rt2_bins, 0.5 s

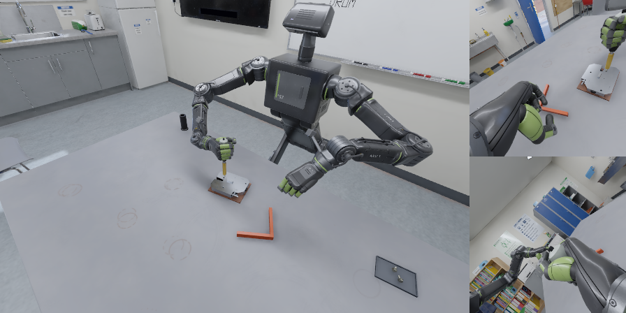R 452 -8 218, -58 80 15, 82 55 17, 0, tips 36 63 103, 20 35 74, 6 34 73, -9 30 68, -20 29 64. L 468 233 155, -8 -28 -96, -95 31 -1, 11, tips 18 -29 106, 17 -66 107, 7 -44 74, -10 -40 66, -22 -39 60. Base. Camera 993 422 714, -60 -50 -63, -65 76 2

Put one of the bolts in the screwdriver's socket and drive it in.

0 128 128 128 128 128 128 255 128 128 128 128 128 128 128 128 128 128 128 128 128 128 128 122 157 123 180 115 121 225 128 128 128 128 128 128 128 128 128 128 128 128 128 128 128 128 128 128
